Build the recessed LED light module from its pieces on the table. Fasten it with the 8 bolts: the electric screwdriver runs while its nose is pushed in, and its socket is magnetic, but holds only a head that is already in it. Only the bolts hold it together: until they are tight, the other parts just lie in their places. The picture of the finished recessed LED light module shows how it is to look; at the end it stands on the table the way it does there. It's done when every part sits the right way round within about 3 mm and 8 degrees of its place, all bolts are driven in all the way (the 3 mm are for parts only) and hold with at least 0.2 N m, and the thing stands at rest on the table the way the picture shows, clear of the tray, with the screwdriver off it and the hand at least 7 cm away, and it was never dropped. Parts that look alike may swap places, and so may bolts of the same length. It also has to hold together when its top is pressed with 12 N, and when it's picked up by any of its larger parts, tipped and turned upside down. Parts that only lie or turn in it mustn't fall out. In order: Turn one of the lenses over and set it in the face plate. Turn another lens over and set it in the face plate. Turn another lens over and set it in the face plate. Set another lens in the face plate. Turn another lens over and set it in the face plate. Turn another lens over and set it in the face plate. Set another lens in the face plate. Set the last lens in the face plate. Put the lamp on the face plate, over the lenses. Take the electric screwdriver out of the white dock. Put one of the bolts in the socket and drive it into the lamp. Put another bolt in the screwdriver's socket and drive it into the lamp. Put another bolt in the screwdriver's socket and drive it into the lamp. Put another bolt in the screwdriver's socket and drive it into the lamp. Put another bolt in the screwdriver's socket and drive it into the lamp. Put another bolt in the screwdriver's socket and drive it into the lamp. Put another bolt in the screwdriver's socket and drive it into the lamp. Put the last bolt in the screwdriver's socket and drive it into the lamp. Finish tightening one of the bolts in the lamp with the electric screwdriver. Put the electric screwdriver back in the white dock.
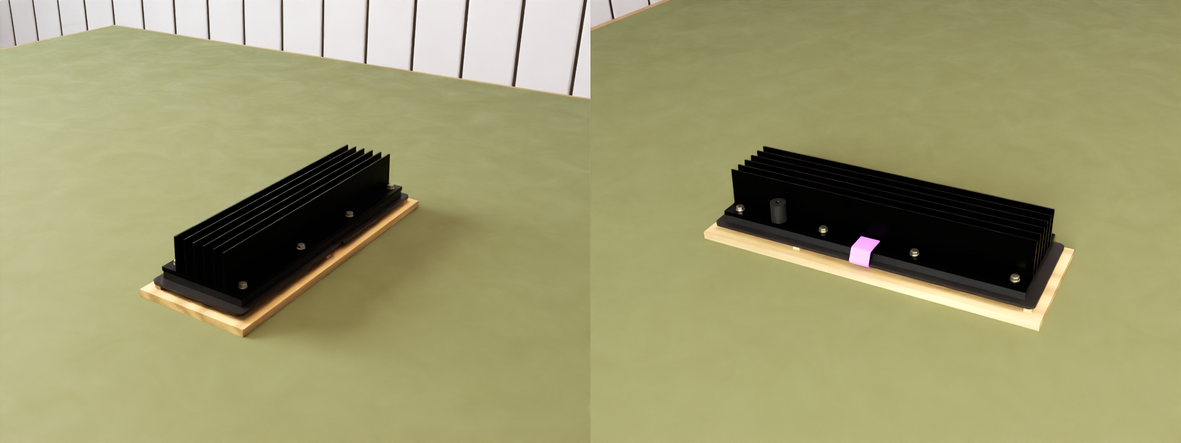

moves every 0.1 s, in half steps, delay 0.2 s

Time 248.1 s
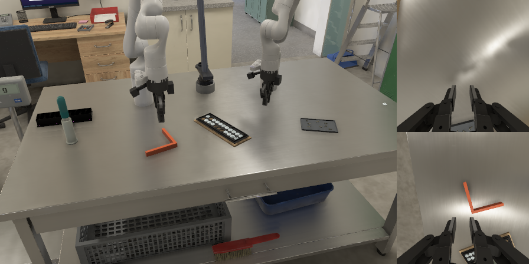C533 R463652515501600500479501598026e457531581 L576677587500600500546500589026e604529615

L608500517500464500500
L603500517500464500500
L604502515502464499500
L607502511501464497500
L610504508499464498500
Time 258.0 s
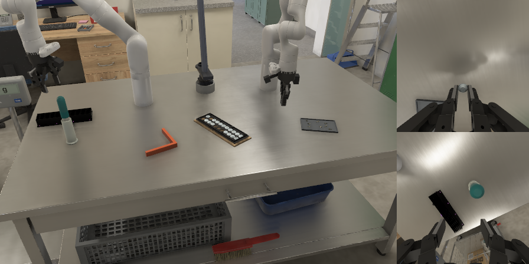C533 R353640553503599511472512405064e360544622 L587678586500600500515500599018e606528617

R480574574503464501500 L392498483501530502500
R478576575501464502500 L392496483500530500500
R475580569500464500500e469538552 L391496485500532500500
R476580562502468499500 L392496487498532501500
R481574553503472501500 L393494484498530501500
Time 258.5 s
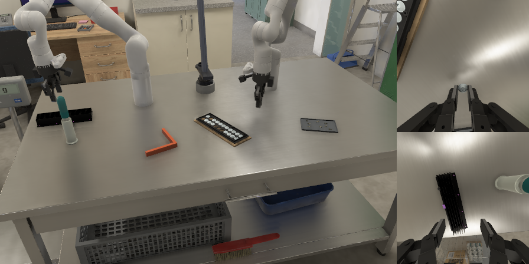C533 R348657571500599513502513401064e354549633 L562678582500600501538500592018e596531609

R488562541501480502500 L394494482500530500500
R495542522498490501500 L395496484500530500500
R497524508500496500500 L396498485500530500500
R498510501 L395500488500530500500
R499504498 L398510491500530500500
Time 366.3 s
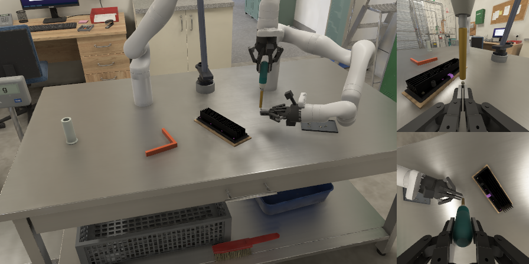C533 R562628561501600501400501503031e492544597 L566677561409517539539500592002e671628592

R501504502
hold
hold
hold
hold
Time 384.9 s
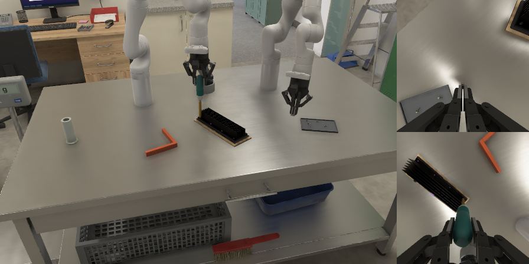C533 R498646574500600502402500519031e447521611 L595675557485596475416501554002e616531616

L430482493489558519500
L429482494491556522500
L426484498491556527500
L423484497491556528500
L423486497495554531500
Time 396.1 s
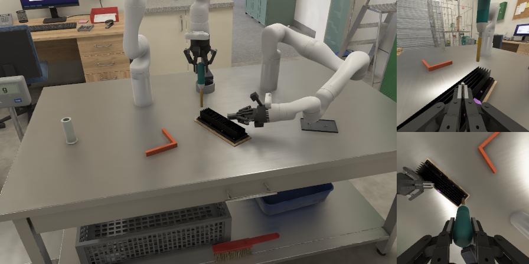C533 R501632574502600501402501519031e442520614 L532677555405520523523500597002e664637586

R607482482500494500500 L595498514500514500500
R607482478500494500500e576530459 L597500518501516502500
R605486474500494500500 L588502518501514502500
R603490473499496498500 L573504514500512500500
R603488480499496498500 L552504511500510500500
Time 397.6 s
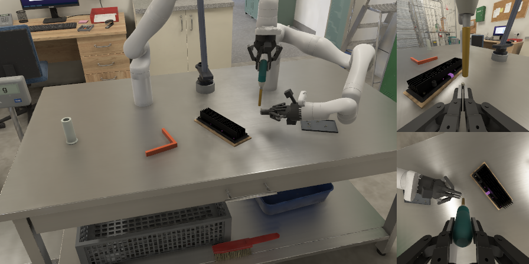C533 R561627563501600501400501508031e489543595 L566676560410520539539500592002e673633595

hold
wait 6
R502498499
R503502496500496500500
R506504493500494500500
R507508492500492500500
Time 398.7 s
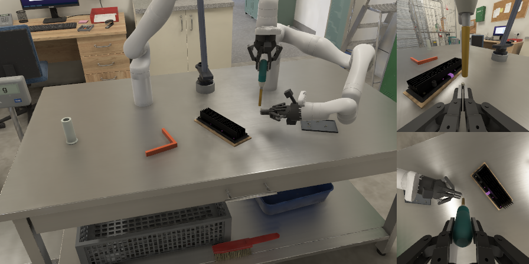C533 R561627563501600501400501508031e489543595 L566676560410519539539500592002e673633595

R507508492500492500500
R505510496
R501508497500498500500
R500504500
hold
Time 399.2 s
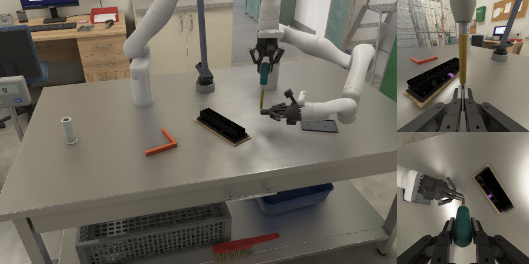C533 R563629561501600501400501502031e491545593 L566676560410520539539500592002e673633595

R500500500
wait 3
R500500500500496500500
R500500500500482500500
R500502500500474500500
R499502498500494500500
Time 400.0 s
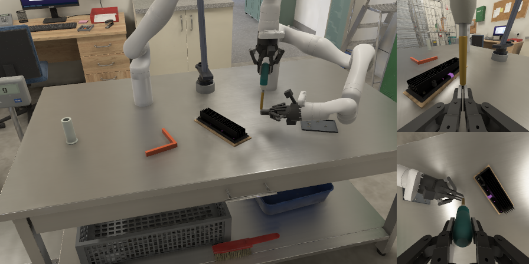C533 R563630561501600501400501499031e491545593 L566676560410520539539500592002e673633595

R499502498500520500500
R500502500500534500500
R501502502498538501500
R501500502498518501500
R500500500500488500500
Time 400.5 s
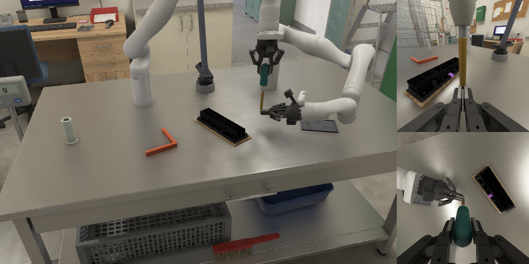C533 R563630561501600502400501507031e491545593 L566676560410520538539500592002e673633595

R499500498500476500500
hold
R500500500500496500500
hold
hold
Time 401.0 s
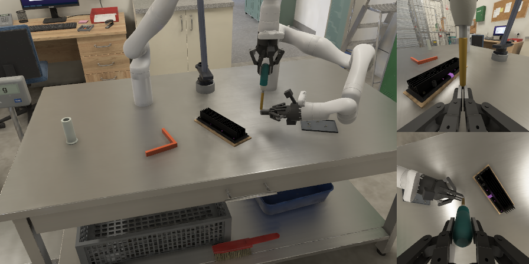C533 R563630561501600501400501502031e491545593 L566676560410520538539500592002e673633595

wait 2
L500500500500500500514
L500500500500500500512
hold
R500498500
R500496500
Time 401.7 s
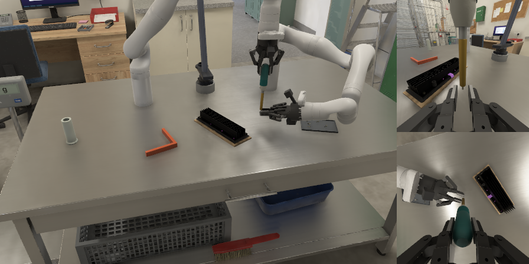C533 R563630561500600501400500502031e491545593 L566676560410520539539500592018e673633595

R500492500
R501488497
R499484498
R500486500
R500490500
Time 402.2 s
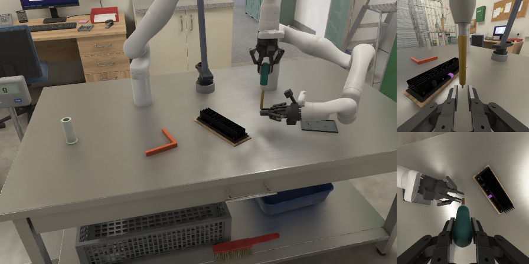C533 R563629561501600501400501502031e491545593 L566676560410520539539500592018e673633595

hold
hold
hold
hold
hold
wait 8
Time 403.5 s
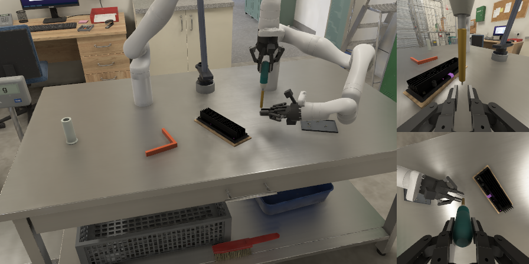C533 R562628561501600501400501502031e491545593 L566676560410520539539500592018e673633595

hold
hold
hold
hold
hold
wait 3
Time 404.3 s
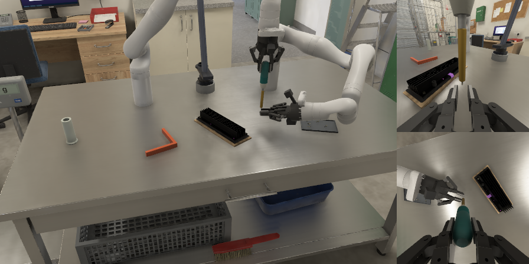C533 R562628561501600501400501502031e491545593 L566676560410520539539500592018e673633595

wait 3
L502498499
R495490498 L511496495
R486482493 L523496491498500496500
R462482480500502500500 L536498492492496484500
R436494473500504500500 L546500494487494468500
R411504476500506500500 L554502497483492455500
R399506488499506498500 L554506501481490447492
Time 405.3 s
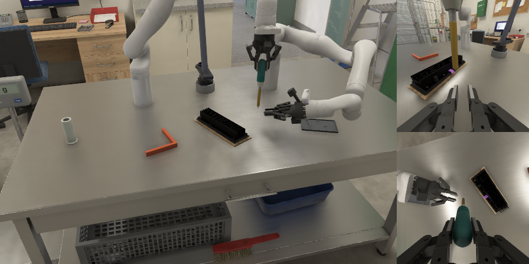C533 R557625558500600501400500502031e488543593 L571675559411528536538500593018e674629596

R399508515500506500500 L555506503480488443500
R404512541500506500500 L552506506481490442500
R416512565501506502500 L553506508482488444500
R424512574501508502500 L553504508485484445500
R430514577501508502500 L559504507487480444500
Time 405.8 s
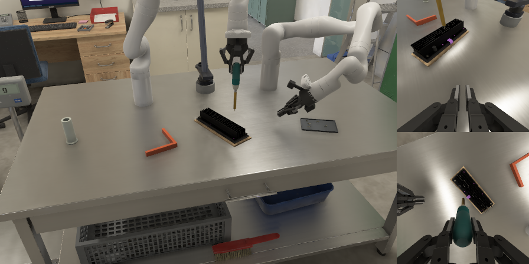C533 R530629563502600501400502509031e464527601 L586677560436574519528499596010e673585607

R430516576500506500500 L562504508488476446500
R435518573500506500500 L569506509491470449500
R444522564 L571506509496464453500
R463522540501504502500 L571502506499460461500
R482520518 L571504506502456466500
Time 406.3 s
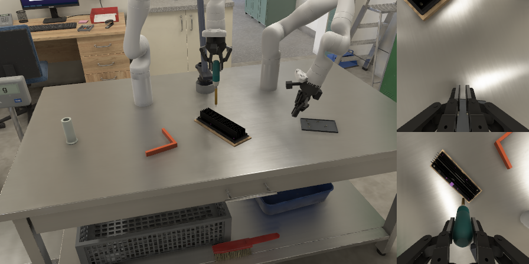C533 R513634582502600501401502515031e448521613 L603679562475597502503499600010e653552614

R495510503 L566510508503456470500
R497504499 L556518511505462473500
L537522507503476483500
L516522501501490493500
L504518503
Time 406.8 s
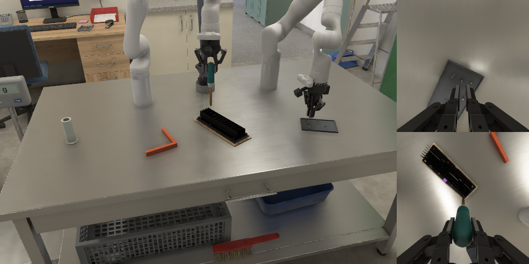C533 R510637585501600501401501516031e447520613 L619682564498600500469500595010e638542612

hold
L500504500
hold
hold
hold
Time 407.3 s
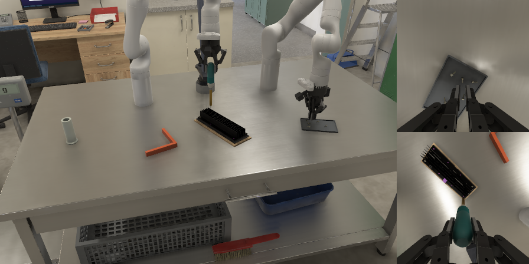C533 R510637584501600501401501516031e447520613 L619685564499600500468500595010e637543610

hold
hold
hold
hold
hold
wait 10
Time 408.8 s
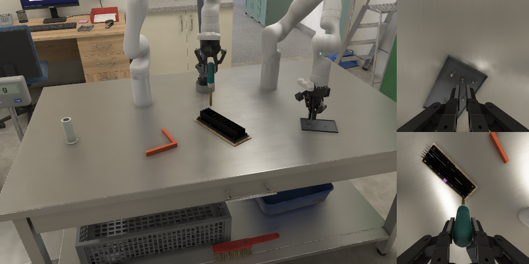C533 R510637584501600501401501516031e447520613 L619685564499600500468500595010e637543610

hold
R500502500 L500500500500500500503
R501512497 L500504500500498500503
R499524494 L500512500500494500503
R497530495 L501522502500492500496
R498528496 L501526502500494500500
R500520500 L502522499500496500500
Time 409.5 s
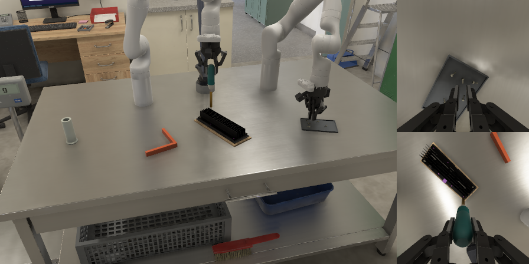C533 R510640584501600501401501516031e449521612 L619687564499600500466499594008e637544608

R500512500 L500514500
L500508500
L500504500
hold
L500502500500500500492
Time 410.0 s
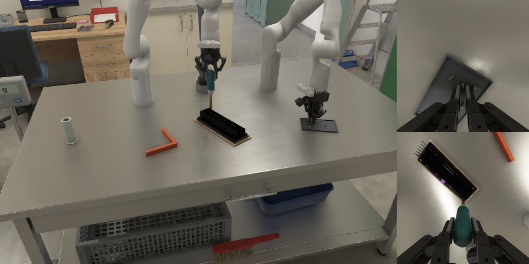C533 R510645584501600501401501516031e451521611 L620691564499600500463499593008e637546605

hold
hold
hold
hold
hold
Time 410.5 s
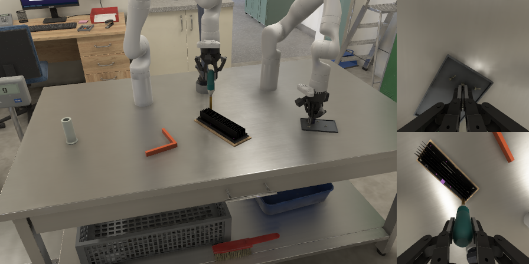C533 R510644583501600501401501516031e451521611 L620691564499600500463500593002e637546605

hold
hold
hold
Le481494493
hold
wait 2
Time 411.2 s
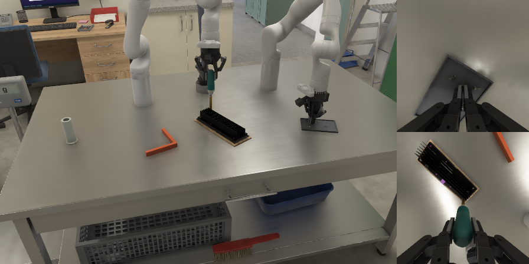C533 R510644583501600501401501516031e451521611 L620691564499600500463500593002e635545605

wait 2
L500500500
R500502500 L498492501
R501508502 L495480498498502501500
R501514502 L473468495494506512500
R503516501 L444468494493510523500
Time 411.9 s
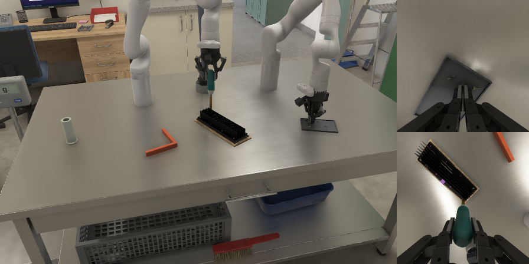C533 R510645583501600501401501516031e451521611 L619690564499600500464499593002e635545605

R500520500 L416474491491514533500
R500520500 L397480489488518539500
L392484492488518544500
L393482493490518545500
L395482494493520545500
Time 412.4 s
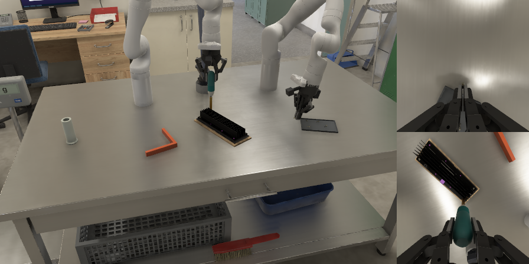C533 R511646583500600501401500516031e452522610 L600683562475597493475500597002e644546613

L394482495494520547500
L394484495495520549500
L394486497496518546500
L396486496497518546500
L396484496500518547500
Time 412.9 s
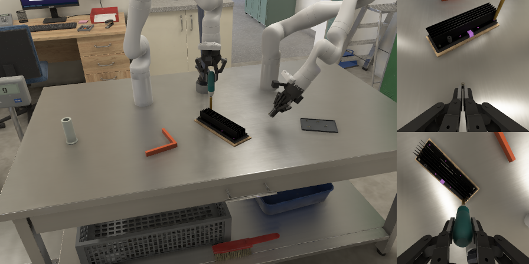C533 R511646583500600501401500516031e452522610 L570678561435576496494500600002e669574610

L398482495500520547500
L399480497502520546500
L397484498504518545500
L398488495505518544500
L405496496508518540500
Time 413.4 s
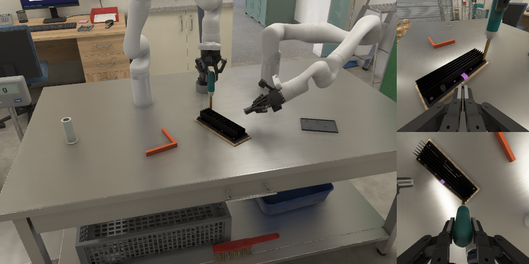C533 R511646583500600501401500516031e452522610 L544673560411545510511500599002e674612597

L420504494507516534500
L447512496504508522500
L478516500501502511500
L496512497
L500508500
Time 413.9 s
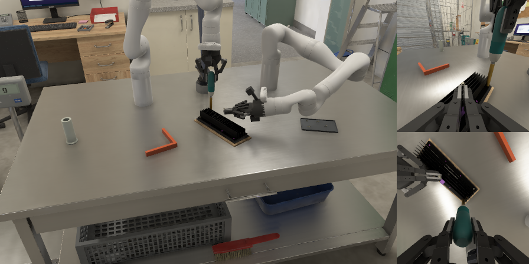C533 R511647583500600501401500516031e453522610 L527674559405521522522500597002e665639587

hold
hold
L502500499
hold
hold
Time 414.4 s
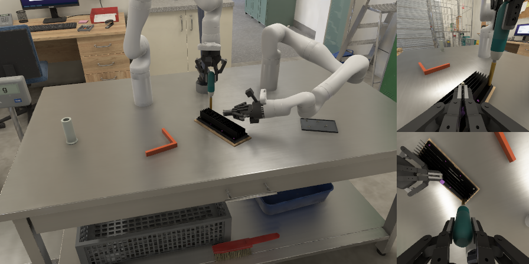C533 R510647583500600501401500516031e453522610 L526675559404520522522500598002e665641587

hold
hold
hold
hold
hold
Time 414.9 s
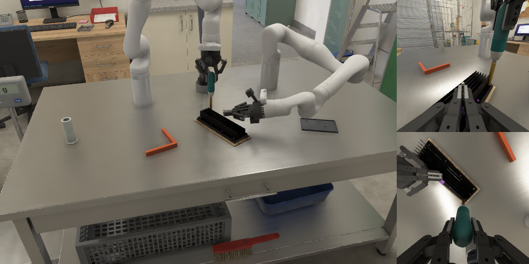C533 R510647583500600501401500516031e453522610 L527675559404520521522500598002e665641587

hold
hold
hold
hold
hold
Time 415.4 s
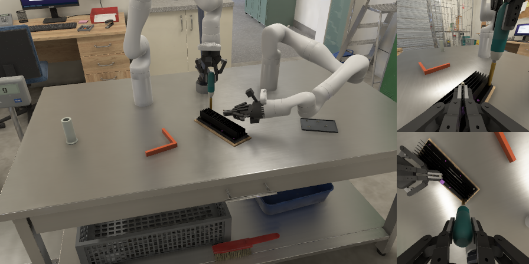C533 R510647583500600501401500515031e453522610 L527675559404520521522500598002e665641587

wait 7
L500506500
L500518500
R501508502 L500524500
R501502502 L500518500
R501494502 L499508498
R501486502
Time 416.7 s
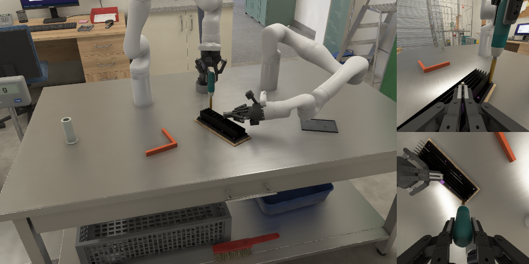C533 R510647583500600501401500516031e453522610 L527678559404520522522500598002e664644587

R501474502
R501454502 L500504500
R500452500
R499464503
R502478504
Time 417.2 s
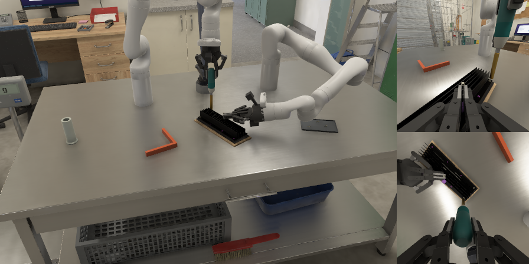C533 R511641584501600501401501516031e449521612 L526679559404520522522500598002e664644587

R499490503
hold
hold
hold
hold
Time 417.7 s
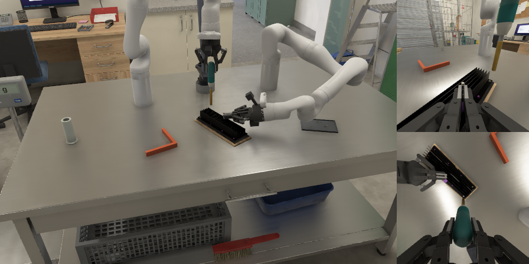C533 R510636584501600501401501516031e447520613 L526679559404520522522500598002e664644588

hold
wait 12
R504492498 L500498500
R507484497500502500500 L503488501
R525478488500508500500 L518482500500504500500
R550478479500514500500e533510476 L544482499501506502500
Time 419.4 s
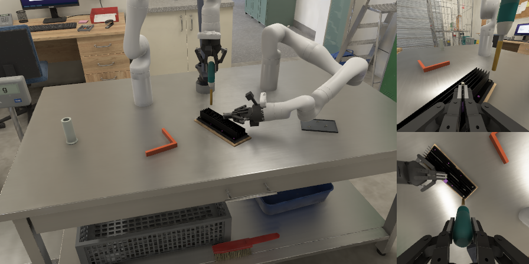C533 R511635584501600501401501516031e447520613 L527679559404520522522500598002e664644588

R576478468500520500500 L571488500501510502500
R594478460500524500500 L588490504501512502500
R602478458500526500500 L597494505501514502500
R602480458500526500500 L601500503502514504500
R597482458500526500500 L594504502502514504500
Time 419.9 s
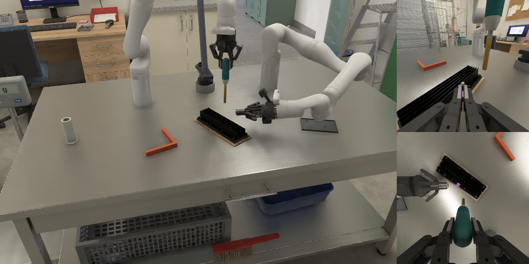C533 R531629575501600501406501534031e462526605 L545675559406519529529500596002e671640594

R596486454499526498500 L583508503501514502500
R591492459499526498500 L562508504501512502500
R584494462499524498500 L541504503
R562500473500516500500 L521502503503504501500
R536506483499508498500
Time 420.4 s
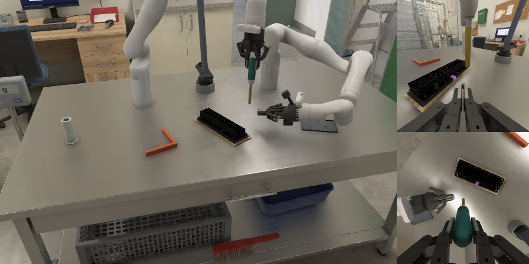C533 R555626565501600501416500555031e484538597 L564676560409517537538500593002e673641597

R515510495 L500500500500502500500
R506504499499502498500 L500500500
hold
hold
hold
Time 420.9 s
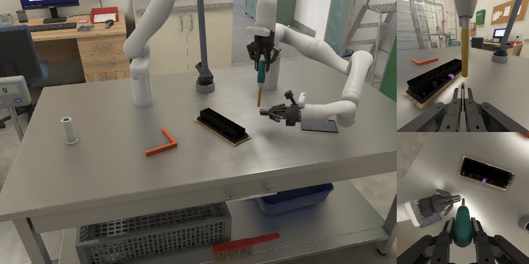C533 R560627563501600500419501559031e489542596 L565676560409516539539500592002e673641596

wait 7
R503500496
R507504492
R509508491
R509510491
R506508495
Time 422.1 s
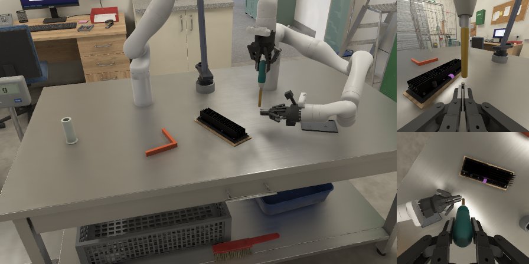C533 R561628562501600500419501559031e489542595 L565676560409516539539500592002e673641596

R503508496 L500498500
hold
hold
hold
hold
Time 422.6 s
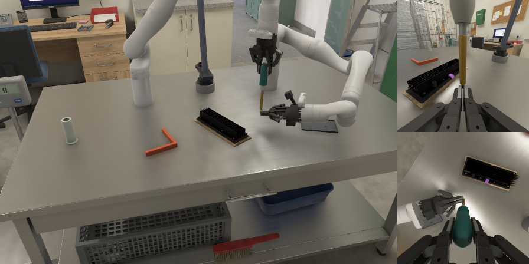C533 R562630561501600500419501559031e491544594 L565676560409517539539500592002e673640596

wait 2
R500502500500496500500
R500502500500482500500
R500504500500474500500
R500502500500492500500
R499500498500518500500
R500500500500534500500
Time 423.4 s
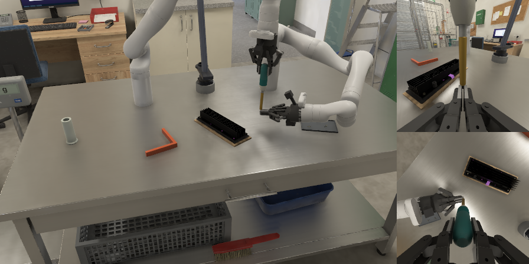C533 R562630561501600500413501550031e491544593 L565676560409517539539500592002e673640596

R500502500500538500500
R500502500500520500500
R500502500500492500500
R500502500500476500500
hold
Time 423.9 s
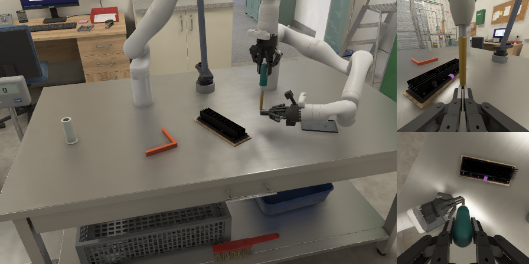C533 R562630561501600500426501567031e491544595 L565676560409517539539500592002e673640596

R500502500500494500500
hold
hold
hold
hold
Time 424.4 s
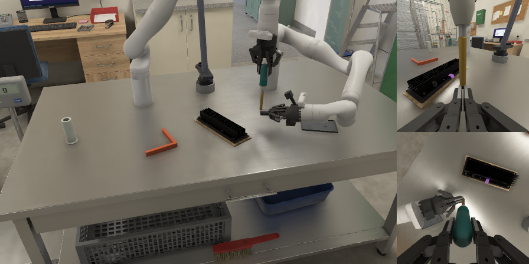C533 R562630561501600501419501558031e491544594 L565676560409517539539500592002e673640596

L500498500500500500514
L500500500500500500512
hold
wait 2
R500488500
R500486500
